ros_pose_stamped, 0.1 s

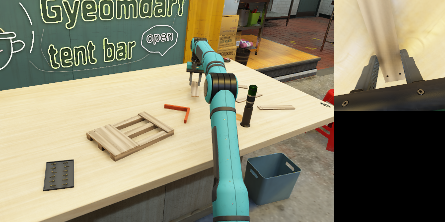R 899 -562 46, 1 0 -100, 65 76 0, 38. Base. Camera -273 584 725, 68 -56 -47, -60 -80 7
pose: {position: {x: 0.8985, y: -0.5623, z: 0.0458}, orientation: {x: 0.347, y: 0.938, z: -0.001, w: 0.003}}
gripper: {position: 0.0376}
base: {forward: 0.0000, left: 0.0000, turn_left: 0.000}

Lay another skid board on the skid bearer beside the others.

pose: {position: {x: 0.8831, y: -0.5162, z: 0.0651}, orientation: {x: 0.315, y: 0.949, z: -0.001, w: 0.003}}
gripper: {position: 0.0224}
